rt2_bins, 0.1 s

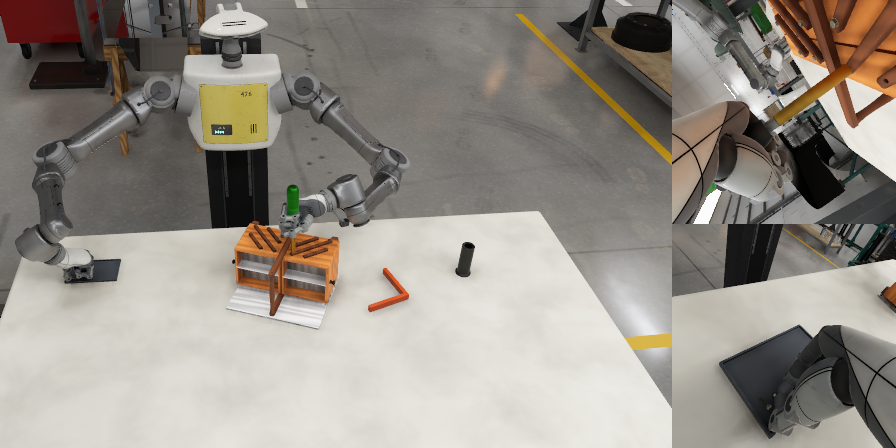R 542 -484 6, -15 -16 -98, -44 89 -8, 0, tips 19 44 122, 20 57 123, 7 47 75, -11 44 67. L 736 115 267, 89 -44 -11, 45 89 10, 0, tips 23 -65 115, 22 -42 71, 6 -40 72, -11 -39 64. Base. Camera 2077 -5 1333, -78 15 -60, 15 99 5

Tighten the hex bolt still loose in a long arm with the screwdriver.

0 128 128 128 128 128 128 254 128 128 128 128 128 128 128 128 128 128 128 128 128 128 128 128 128 128 255 128 128 128 128 128 128 128 128 128 128 128 128 128 128 128
